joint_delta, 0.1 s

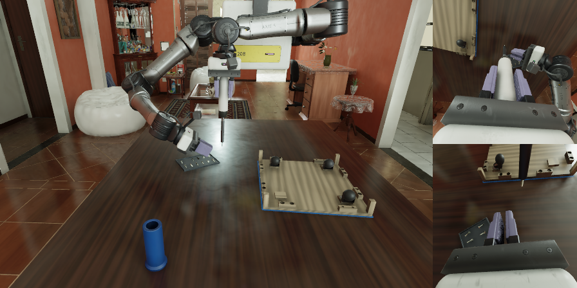R joints 29 50 -51 93 -66 58 -85, 452 -199 88, -4 86 -50, 100 6 2, 8. L joints 95 -5 -98 79 95 -83 -97, 484 -146 297, 3 -1 -100, 0 -100 1, 30. Torso joints 376. Base. Camera 1295 -159 466, -92 -1 -39, -1 100 1

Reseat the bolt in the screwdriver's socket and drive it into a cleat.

R555514452519440606483501 L501503501505500500502471 B500500500
